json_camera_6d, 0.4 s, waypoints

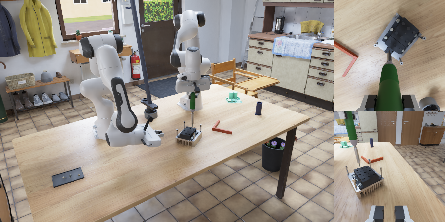R -33 121 1401, 91 -7 41, 40 37 -84, 13. L 154 -88 1570, 4 92 38, -99 10 -13, 30. Camera 845, -3 -91 -41
{"right": {"position": [-0.033, 0.121, 1.401], "rotation": [0.095, -0.927, -0.363, 0.400, 0.369, -0.839], "gripper": 0.013}, "left": {"position": [0.154, -0.088, 1.570], "rotation": [0.160, 0.369, -0.915, -0.986, 0.095, -0.134], "gripper": 0.030}}

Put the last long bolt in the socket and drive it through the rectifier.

{"right": {"position": [-0.033, 0.121, 1.402], "rotation": [0.093, -0.927, -0.362, 0.401, 0.368, -0.839], "gripper": 0.013}, "left": {"position": [0.155, -0.082, 1.572], "rotation": [0.160, 0.382, -0.910, -0.986, 0.094, -0.135], "gripper": 0.000}}
